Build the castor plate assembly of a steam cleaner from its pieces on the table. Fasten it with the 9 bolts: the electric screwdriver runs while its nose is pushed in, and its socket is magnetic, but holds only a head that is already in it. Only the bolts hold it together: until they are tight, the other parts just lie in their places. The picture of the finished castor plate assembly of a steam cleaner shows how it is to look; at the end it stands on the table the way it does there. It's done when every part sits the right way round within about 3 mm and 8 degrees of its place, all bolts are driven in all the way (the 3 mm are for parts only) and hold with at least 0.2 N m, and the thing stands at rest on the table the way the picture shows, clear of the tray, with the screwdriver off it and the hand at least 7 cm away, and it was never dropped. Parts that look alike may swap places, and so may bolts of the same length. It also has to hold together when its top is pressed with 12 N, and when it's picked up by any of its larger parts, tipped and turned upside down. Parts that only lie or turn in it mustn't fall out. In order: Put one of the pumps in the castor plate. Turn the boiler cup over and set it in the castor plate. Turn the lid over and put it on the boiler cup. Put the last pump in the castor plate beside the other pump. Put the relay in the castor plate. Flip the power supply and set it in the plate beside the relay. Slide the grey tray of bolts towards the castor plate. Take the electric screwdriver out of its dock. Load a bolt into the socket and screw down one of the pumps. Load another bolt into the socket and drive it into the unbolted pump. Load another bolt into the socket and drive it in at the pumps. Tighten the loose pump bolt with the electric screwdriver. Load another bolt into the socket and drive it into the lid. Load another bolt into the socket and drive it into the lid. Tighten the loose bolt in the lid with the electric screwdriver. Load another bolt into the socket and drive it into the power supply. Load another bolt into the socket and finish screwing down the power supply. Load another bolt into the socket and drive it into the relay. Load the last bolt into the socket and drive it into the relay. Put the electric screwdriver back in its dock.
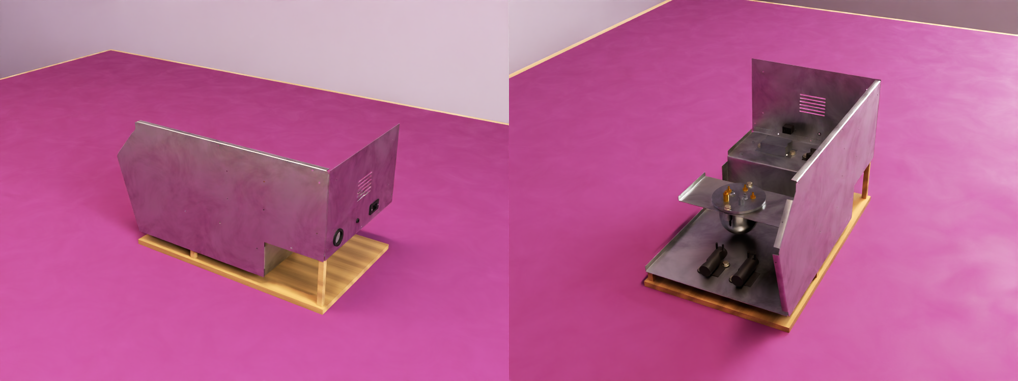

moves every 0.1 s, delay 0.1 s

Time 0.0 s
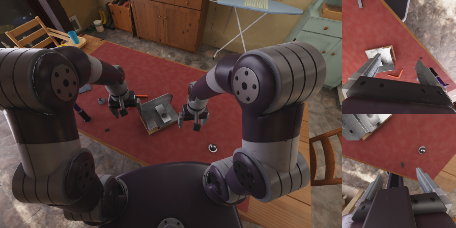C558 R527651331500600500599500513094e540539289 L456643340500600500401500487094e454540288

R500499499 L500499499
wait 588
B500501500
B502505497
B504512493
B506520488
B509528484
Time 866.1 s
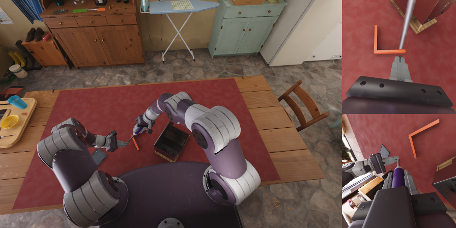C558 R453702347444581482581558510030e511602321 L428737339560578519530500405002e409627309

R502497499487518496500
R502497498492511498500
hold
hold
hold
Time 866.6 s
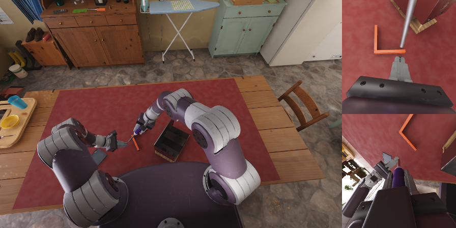C558 R454702347444581482582553480031e510600322 L428737339560578519530500405002e409627309

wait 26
R501499499
R500501498
R498503497
R496504497
R494505497500501500500
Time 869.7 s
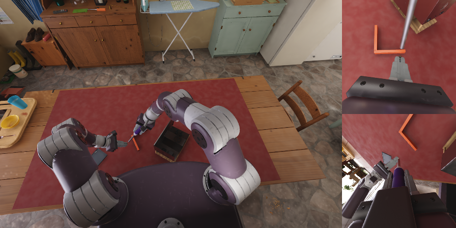C558 R453703346444581482582553481031e509602322 L428737339560578519530500405002e409627309

R495506497
R497505497
R499503497
R500500498
hold
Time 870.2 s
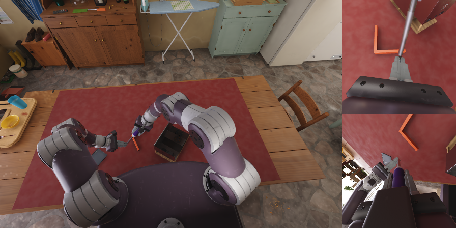C558 R450706345444581483582553480031e508604321 L428737339560578519530500405002e409627309

R501499499
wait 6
R501498499
hold
hold
hold
hold
R501499498
hold
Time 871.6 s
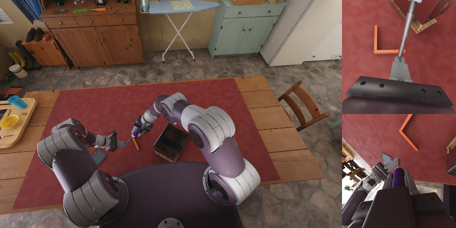C558 R450706345444581483582553480031e508605321 L428737339560578519530500405002e409627309

R500500498
R499500498
hold
R500500499502496501500
R500500499505492503500
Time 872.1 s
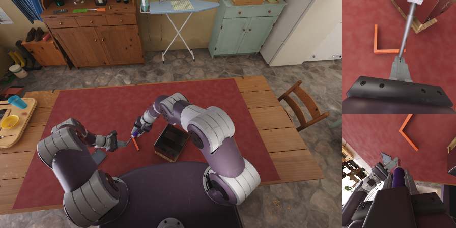C558 R449706345444581482583553482031e507605321 L428737339560578519530500405002e409627309

R500500499507490503500
R500500499508489503500
R501499498508489503500
R501499498508489503500
R501499497508489503500
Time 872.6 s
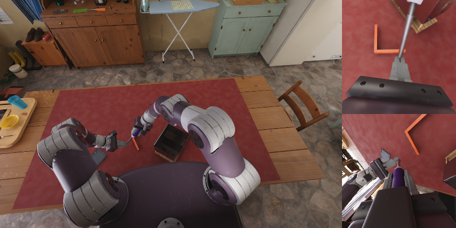C558 R449706345444581483581558505031e508606320 L428737339560578519530500405001e409627309

R502500497508489503500
R502500498508489503500
R503501499507489502500
R502501500507489502500
R502501500508489502500
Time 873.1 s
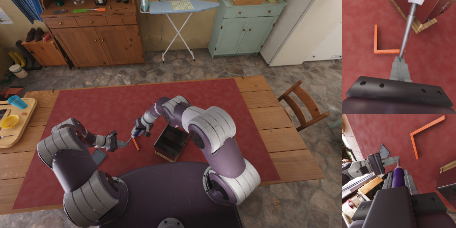C558 R450707345444581482575559529031e509607320 L428737339560578519530500405001e409627309

R501500500508489503500
R500499500508489503500
R499498500508489503500
R499498500508489502500
R499498499510486504500
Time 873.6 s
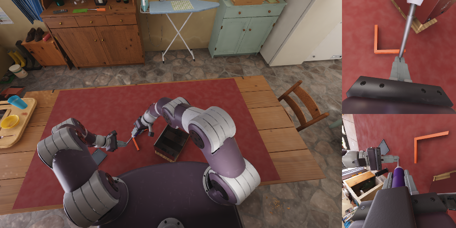C558 R450707345444581482565556552031e509608319 L428737339560578519530500405001e409627309

R500498498513482505500
R501498497515480506500
R502499498515479506500
R502499499514478506500
R502498500514478506500
